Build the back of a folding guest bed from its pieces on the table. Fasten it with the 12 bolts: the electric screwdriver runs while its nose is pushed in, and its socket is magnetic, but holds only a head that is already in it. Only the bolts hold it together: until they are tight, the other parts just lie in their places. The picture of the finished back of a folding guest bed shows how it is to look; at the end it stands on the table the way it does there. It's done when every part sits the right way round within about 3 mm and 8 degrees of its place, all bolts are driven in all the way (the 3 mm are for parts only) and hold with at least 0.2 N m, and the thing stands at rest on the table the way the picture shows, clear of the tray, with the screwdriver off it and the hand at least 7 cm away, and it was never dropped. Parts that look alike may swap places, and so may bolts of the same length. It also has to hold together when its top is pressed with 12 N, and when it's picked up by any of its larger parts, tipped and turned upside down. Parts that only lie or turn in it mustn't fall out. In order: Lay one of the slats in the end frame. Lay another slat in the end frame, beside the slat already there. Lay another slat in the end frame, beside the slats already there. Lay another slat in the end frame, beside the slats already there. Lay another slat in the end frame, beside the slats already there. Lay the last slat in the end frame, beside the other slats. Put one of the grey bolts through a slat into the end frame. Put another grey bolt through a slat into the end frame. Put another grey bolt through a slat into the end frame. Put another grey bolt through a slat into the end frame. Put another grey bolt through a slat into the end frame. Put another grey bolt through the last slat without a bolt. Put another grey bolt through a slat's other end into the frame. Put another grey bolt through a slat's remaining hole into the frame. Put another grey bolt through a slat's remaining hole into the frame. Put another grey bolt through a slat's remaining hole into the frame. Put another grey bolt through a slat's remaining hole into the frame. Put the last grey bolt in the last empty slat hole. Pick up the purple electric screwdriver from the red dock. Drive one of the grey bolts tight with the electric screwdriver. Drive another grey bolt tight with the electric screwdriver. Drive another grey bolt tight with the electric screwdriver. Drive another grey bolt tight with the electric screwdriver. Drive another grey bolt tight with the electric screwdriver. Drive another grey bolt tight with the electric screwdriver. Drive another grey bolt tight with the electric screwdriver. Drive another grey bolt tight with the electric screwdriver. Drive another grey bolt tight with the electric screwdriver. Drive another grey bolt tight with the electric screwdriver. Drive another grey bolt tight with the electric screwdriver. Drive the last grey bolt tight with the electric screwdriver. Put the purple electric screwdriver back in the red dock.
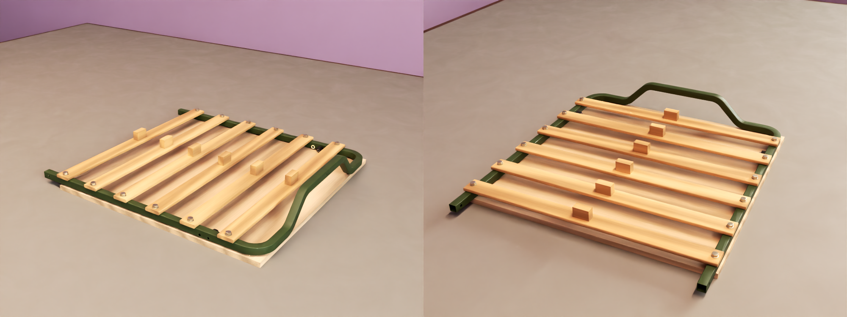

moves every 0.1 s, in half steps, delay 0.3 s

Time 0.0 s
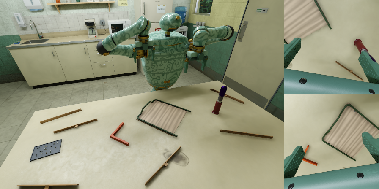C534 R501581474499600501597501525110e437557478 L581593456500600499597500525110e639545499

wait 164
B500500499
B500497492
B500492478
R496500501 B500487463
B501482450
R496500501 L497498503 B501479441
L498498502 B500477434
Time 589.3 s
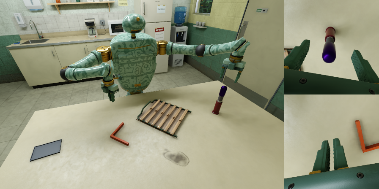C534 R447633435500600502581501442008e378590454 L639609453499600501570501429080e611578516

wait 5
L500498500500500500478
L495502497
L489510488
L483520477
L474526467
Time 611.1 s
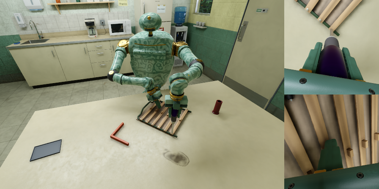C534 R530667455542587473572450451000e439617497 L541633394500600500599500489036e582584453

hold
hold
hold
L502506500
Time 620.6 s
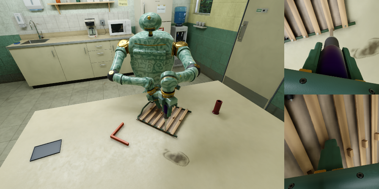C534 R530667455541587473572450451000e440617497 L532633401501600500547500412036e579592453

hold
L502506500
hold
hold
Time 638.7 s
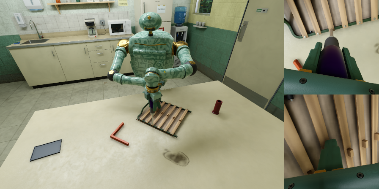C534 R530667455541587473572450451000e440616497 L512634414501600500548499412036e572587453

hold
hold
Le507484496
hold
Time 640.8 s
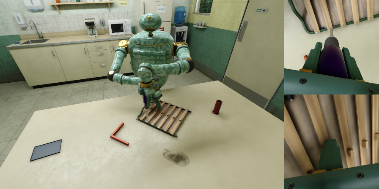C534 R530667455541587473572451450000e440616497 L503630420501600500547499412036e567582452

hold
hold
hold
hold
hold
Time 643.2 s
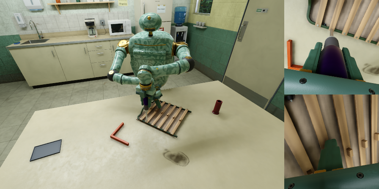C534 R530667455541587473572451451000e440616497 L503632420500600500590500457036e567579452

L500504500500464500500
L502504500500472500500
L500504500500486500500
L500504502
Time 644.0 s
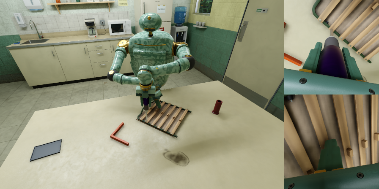C534 R530667455541587473572451450000e440616497 L503633420500600500599500489036e567577452

hold
hold
hold
L500506502
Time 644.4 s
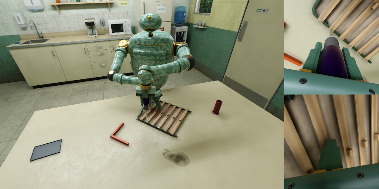C534 R530667455541587473572451451000e440616497 L503633420500600500599500489036e567577452

hold
hold
L500506500
hold
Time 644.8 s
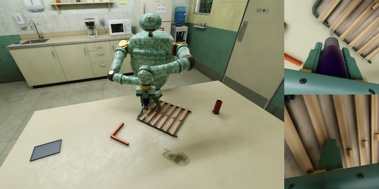C534 R530667455541587473572451451000e440616497 L503633420500600500599500489036e567577452

hold
L500506502
hold
hold
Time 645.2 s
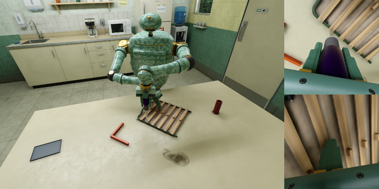C534 R530667455541587473572451451000e440616497 L503633420500600500599500489036e567577452

L502506500
hold
L500506502
L500506502
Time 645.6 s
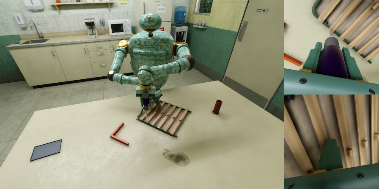C534 R530667455541587473572451451000e440616497 L503633420500600500599500489036e567577452

hold
hold
hold
hold
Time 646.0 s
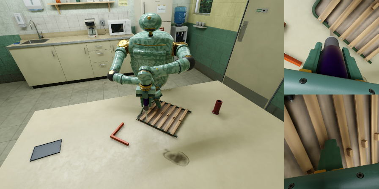C534 R530667455541587473572451451000e440616497 L503634420500600500599500489036e567578452

L500506500
hold
L500508502
hold
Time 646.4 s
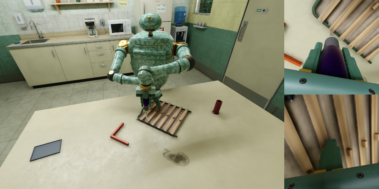C534 R530667455541587473572451451000e440616497 L503634420500600500599500489036e567578452

hold
hold
hold
hold
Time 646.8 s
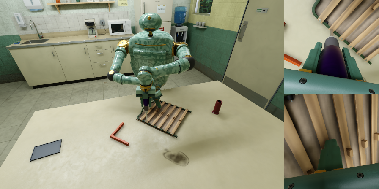C534 R530667455541587473572451451000e440616497 L503634420500600500600500490036e567578452

hold
hold
hold
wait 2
R500500500
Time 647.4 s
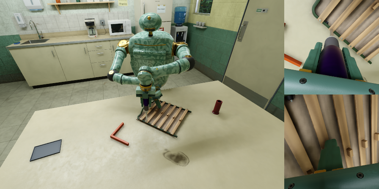C534 R530667455541587473572451451000e440616497 L503634420500600500599500489036e567578452

R500504500
R500508500
R500510500
R500512500 L500504500
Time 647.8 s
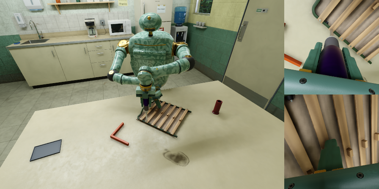C534 R530667455541587473572451450000e440616497 L503634420500600500599500489036e567578452

L500500500
L502492500
L502484500
L498474502
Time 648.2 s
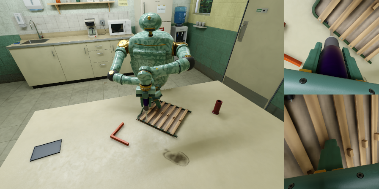C534 R530667455541587473572451451000e440617497 L503634420500600500599500489036e567577452

L490470509
L477480516
L464490523
L459498528
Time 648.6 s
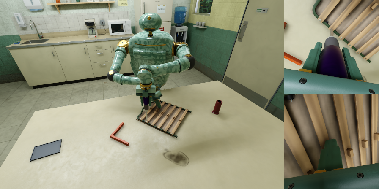C534 R530667455541587473572451451000e439617497 L502630421500600500599500489036e567575452

L467504524
L481508515
L491506506
L498502502
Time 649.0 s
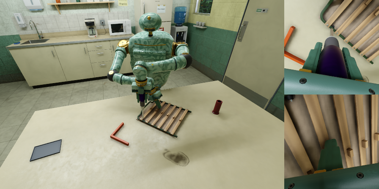C534 R530667455542587473572451451000e440617497 L494629426500600500599500489036e561574453

hold
hold
hold
hold
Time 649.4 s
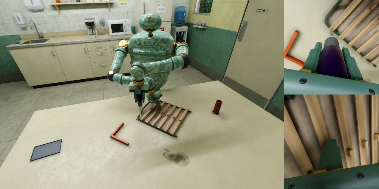C534 R530667455542587473572451451000e439617497 L493630427500600500599500489036e560575453

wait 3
L500500498
L502502498
L502506498
L502508498
L500506500
L500506502
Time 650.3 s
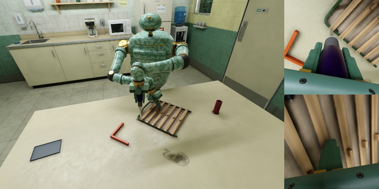C534 R530667455542587473572451451000e439617497 L493631427500600500599500489036e560575453

L500506500500504500500
L500506500500518500500
L500506500500532500500
R500512500500500502500 L502506500500536500500
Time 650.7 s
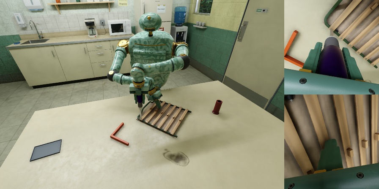C534 R530667455542587473572451451000e439617497 L493632427500600500599500488036e560576453

L502506500500536500500
L502506498500536500500
L500506498500536500500
L500506500500538500500
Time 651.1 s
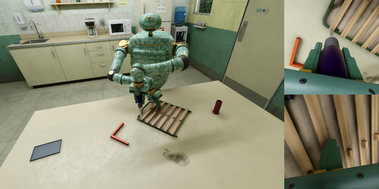C534 R530667455541587473572451451000e440617497 L493632427500600500593500463036e560578453

L500506500500538500500
L502506500500536500500
L502506498500536502500
L502506498500538500500
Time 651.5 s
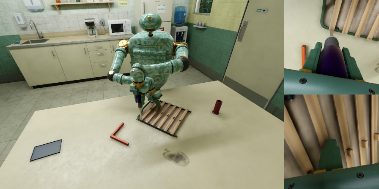C534 R530667455541587473572451451000e440617497 L493633427501600500579499439036e560580453

L500506500500538500500
L500506500500536500500
L500506500500532500500
L500506500500518500500
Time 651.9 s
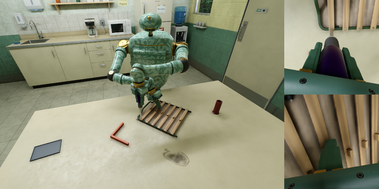C534 R530667455541587473572451451000e440617497 L493633427501600500559499419036e559582454

hold
hold
hold
hold
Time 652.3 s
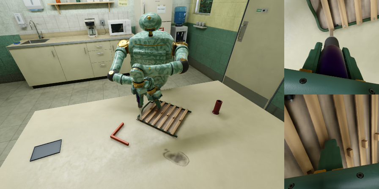C534 R530667455541587473572451451000e439617497 L493633427501600499547499412036e559583454

L502506500
L504506499
hold
hold
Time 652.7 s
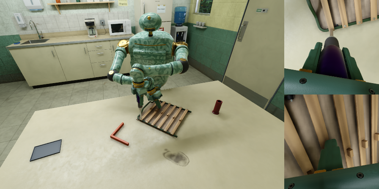C534 R530667455541587473572451451000e440617497 L493633427501600499547499412036e559583454

L502506500
hold
L502508500
hold
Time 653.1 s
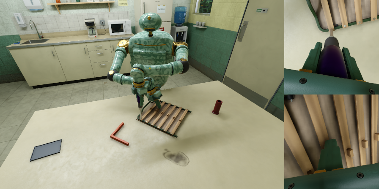C534 R530667455542587473572451451000e440617497 L493633427501600500547499412036e560583454

hold
hold
hold
hold
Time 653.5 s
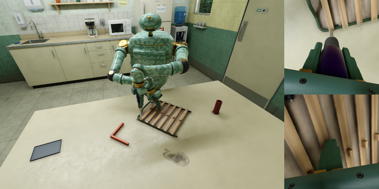C534 R530667455541587473572451451000e440617497 L493633427501600499547499412036e560583454

hold
hold
L502506500
hold
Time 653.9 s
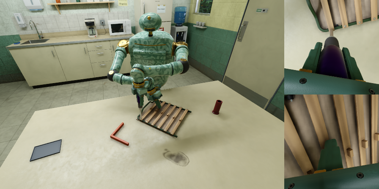C534 R530667455541587473572451451000e440617497 L493633427501600499547499412036e560583454

hold
L502506500
hold
hold
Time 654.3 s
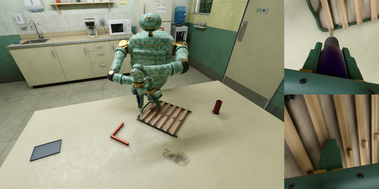C534 R530667455541587473572451451000e440617497 L493633427501600499547499412036e560583454

hold
L502506500
L502506500500502500500
hold
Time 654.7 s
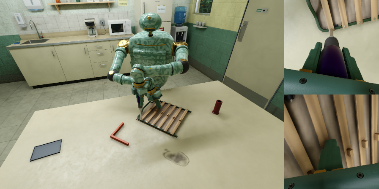C534 R530667455541587473572451451000e440617497 L493634427500600499548499412036e560583454

L502508500
hold
hold
hold
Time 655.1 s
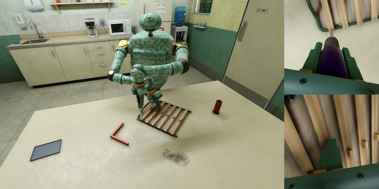C534 R530667455541587473572451451000e440617497 L493634427500600499547499412036e560584454

hold
Le502486500
L502502500
L502494502
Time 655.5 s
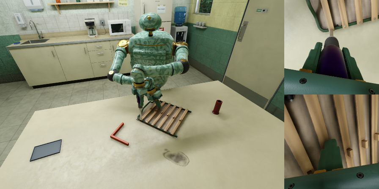C534 R530667455541587473572451451000e440617497 L493634427500600499547499412036e560584454

L500478502
L500454500
R500504502 L500440502
R502492502 L502446502
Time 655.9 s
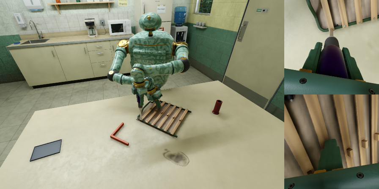C534 R530667455542587473572451451000e440616497 L493632427500600499547499412036e561580453

R500470500 L502464500
R498446498 L500482502
R498450500
R500468500
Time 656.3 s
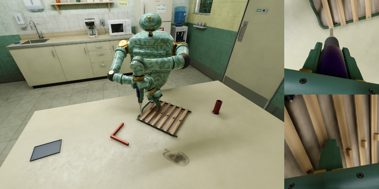C534 R530664455541587473572451451000e439615496 L494621427500600500547499412036e560573453

R502482500
L500498500
hold
hold
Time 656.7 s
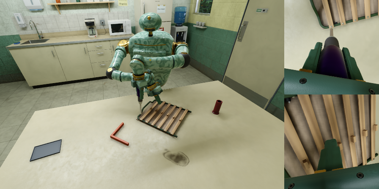C534 R530656455541587473572451451000e439610494 L493621427500600500547499412036e560573454

hold
B498499504
B490497516
B479493533
B470489548
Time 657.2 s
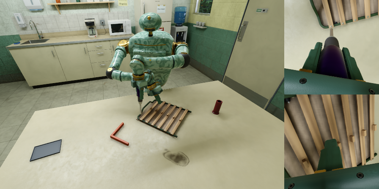C534 R530656455541587473572451451000e439610494 L494621427500600500547499412036e561573454

B465485559
B464485560
B467487553
B474491541
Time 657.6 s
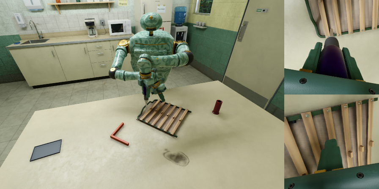C534 R542656467544587478577451459000e448610496 L509621436500600500557499418036e574573473

B485495525
hold
hold
hold
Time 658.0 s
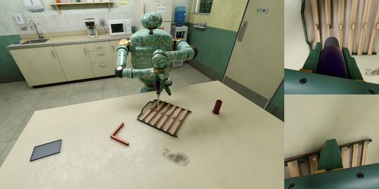C534 R555656485546587485582451471000e457610499 L527621449500600499568499427036e585573492

hold
hold
hold
hold
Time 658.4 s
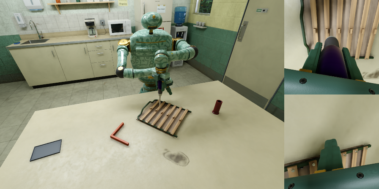C534 R555656485546587485583451472000e457610499 L527621449501600500569499427036e585573493

hold
hold
hold
hold
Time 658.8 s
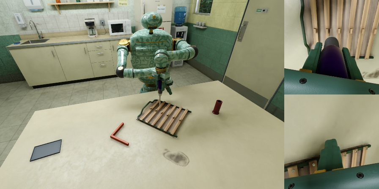C534 R555656485546587485583451472000e457610499 L527621449501600500569499427036e585573492

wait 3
R498498500
R484498502
R468496503
R441496503
R416496501
R399498498
R395498497
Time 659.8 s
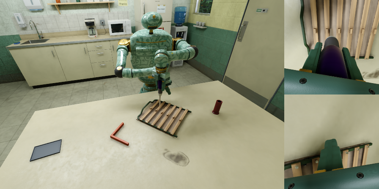C534 R550656486547587485583451472000e449609499 L527621449501600500569499427036e585573492

R405498487506506501500 L501496506
R416498472512514499500 L501496514500502500500
R426496453522528499500e450498524 L504496536500508500500
R434494435532540497500 L506494562500514500500
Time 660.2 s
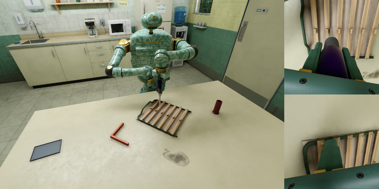C534 R528655485547587485582451471000e428607504 L527621449501600500569499427036e585573492

R444496427536546496500 L509492584500520500500
R449496421538548497500 L508494599502522500500
R446496416538550497500 L511496600504522499500
R446498416538550495500 L512500596502522500500
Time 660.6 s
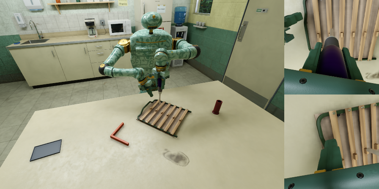C534 R512654473546588491571458443000e421606508 L528621459500600498563499422036e593572494

R444498416538548495500 L509512574502516500500
R444494418536548498500 L506524546502510500500
R464496430532542497500 L502528520
R491498445524534499500 L499522506e500524498
